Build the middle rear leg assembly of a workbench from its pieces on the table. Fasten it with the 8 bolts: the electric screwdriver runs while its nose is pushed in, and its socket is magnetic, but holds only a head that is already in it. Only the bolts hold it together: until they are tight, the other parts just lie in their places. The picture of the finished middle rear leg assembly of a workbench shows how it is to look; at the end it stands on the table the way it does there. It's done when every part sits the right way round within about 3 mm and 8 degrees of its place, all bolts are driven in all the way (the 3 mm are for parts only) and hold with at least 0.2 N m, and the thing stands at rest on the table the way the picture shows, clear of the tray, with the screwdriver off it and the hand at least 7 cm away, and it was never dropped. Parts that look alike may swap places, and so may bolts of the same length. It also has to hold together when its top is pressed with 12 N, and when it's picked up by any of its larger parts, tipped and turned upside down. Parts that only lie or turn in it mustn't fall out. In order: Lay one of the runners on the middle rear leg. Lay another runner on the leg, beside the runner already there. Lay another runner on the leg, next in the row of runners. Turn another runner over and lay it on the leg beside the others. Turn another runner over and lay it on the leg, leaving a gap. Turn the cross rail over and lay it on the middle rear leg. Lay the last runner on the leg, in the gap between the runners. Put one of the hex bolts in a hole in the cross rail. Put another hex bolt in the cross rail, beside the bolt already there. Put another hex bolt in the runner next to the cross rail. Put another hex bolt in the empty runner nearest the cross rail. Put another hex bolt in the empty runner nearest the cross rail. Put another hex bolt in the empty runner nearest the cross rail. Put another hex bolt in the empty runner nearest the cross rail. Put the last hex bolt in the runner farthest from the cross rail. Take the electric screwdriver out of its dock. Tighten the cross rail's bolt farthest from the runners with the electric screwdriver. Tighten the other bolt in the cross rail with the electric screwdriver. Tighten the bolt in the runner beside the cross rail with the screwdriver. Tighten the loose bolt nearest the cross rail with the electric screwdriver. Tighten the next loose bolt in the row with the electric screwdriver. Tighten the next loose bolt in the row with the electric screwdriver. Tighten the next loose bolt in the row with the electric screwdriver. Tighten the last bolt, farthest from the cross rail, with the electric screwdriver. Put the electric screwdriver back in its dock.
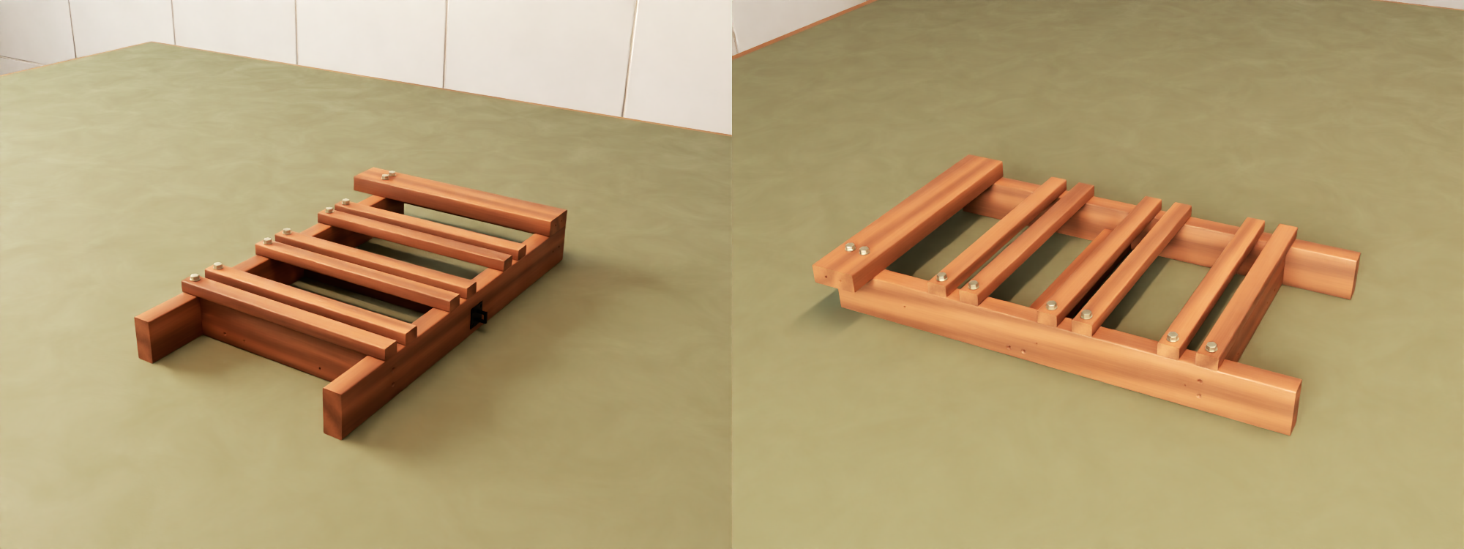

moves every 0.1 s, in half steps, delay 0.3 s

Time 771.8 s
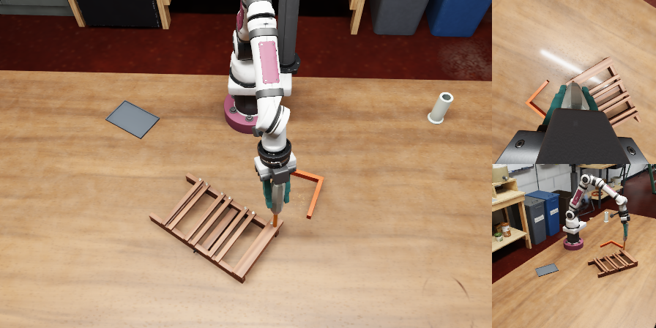C557 R517726372506598481405500470031

hold
hold
hold
hold
hold
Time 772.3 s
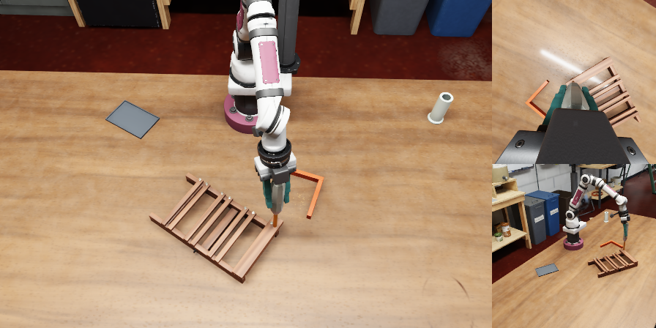C557 R517726372506598481405500470031

hold
hold
hold
hold
hold
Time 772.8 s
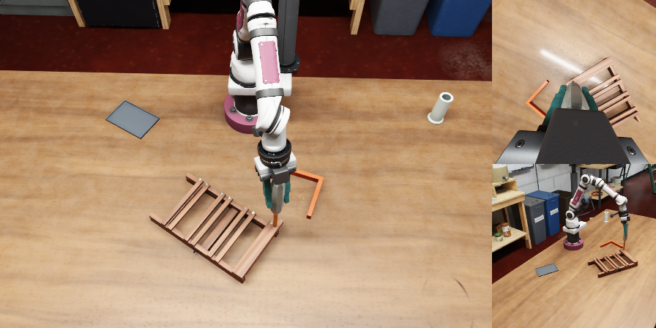C557 R517726372506598481405500470031

hold
hold
hold
hold
hold
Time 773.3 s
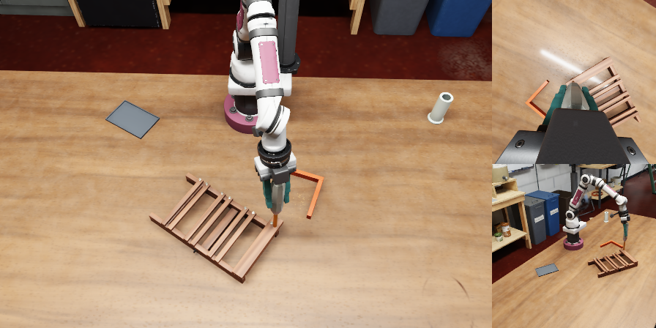C557 R517726372506598481405500470031

hold
hold
R500504500
hold
hold
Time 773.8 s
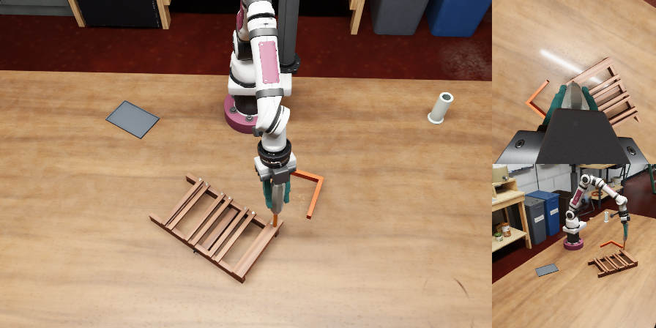C557 R517726372506598481405500470030

hold
hold
hold
hold
hold
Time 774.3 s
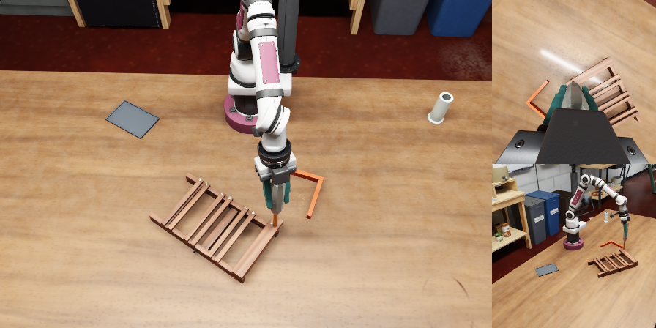C557 R517726372506598481405500470030

hold
hold
hold
hold
hold
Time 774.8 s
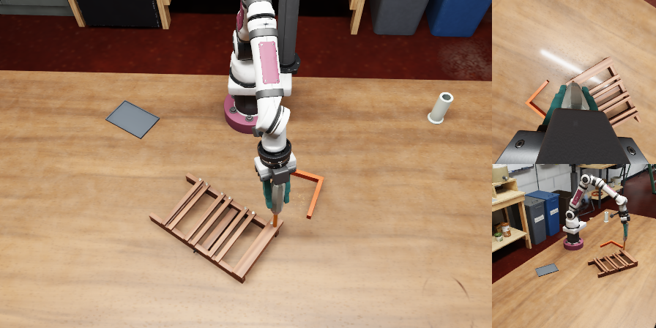C557 R517726372506598481405500470030

hold
hold
hold
hold
hold
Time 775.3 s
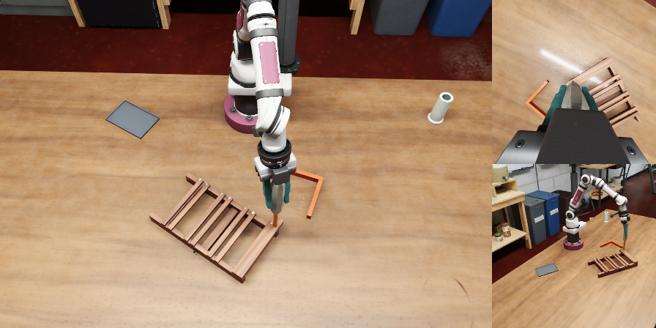C557 R517726372506598481405500470030

hold
hold
R500504500
hold
R499504501
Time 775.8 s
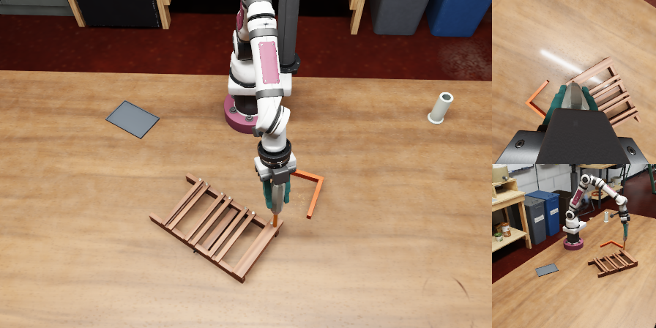C557 R517726372506598481405500470030

hold
R501504501
R501506501
hold
hold
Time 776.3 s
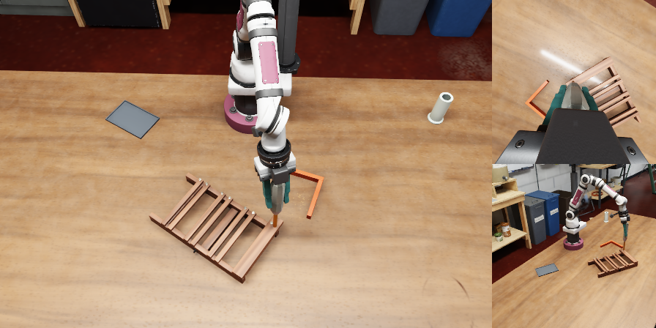C557 R517727372506598481405500470030

R499504501
hold
R500506500501500501500
hold
hold
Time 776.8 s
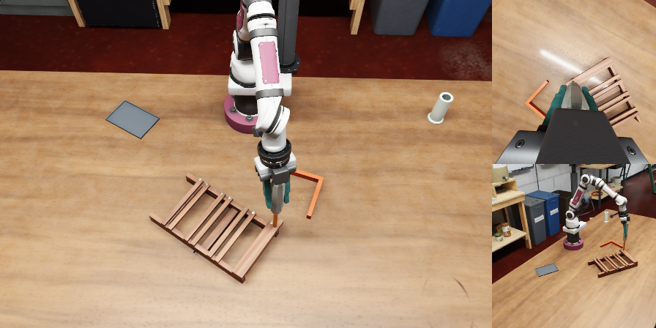C557 R517727372506598480405500470030

hold
hold
hold
hold
hold
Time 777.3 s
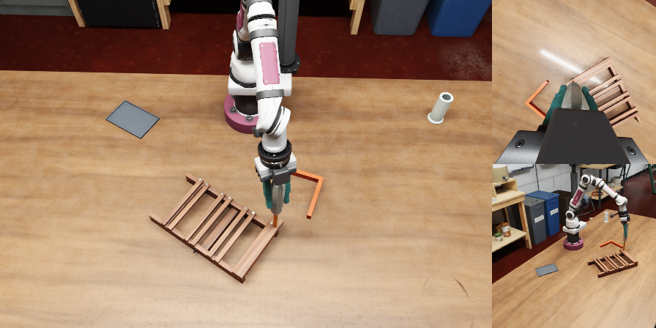C557 R517727372506598481405500470030

hold
hold
R499506501
hold
hold
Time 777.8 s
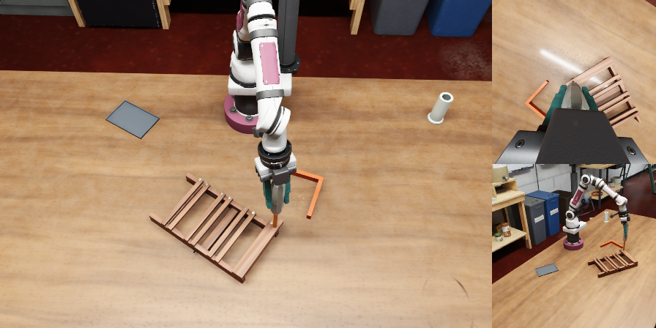C557 R517727372506598481405499470030

hold
hold
hold
R500504500
hold
